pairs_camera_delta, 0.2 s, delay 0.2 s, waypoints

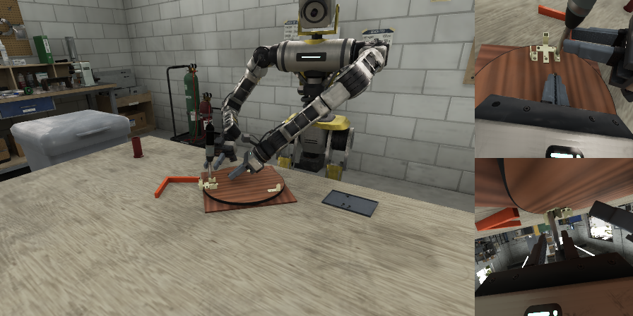R -96 27 1034, -35 66 -67, 92 9 -38, 30. L -18 64 1020, -76 59 28, 5 -37 93, 2. Base. Camera 481, -4 -93 -37

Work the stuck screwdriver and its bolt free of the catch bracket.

R: position x=-6 y=+11 z=-10 rotation rx=+1.4 ry=+0.0 rz=-0.5 grip=+1 | L: position x=+0 y=+0 z=+0 rotation rx=+0.0 ry=+0.1 rz=-0.2 grip=-2 | base forward=+0 left=+0 turn_left=+0.0
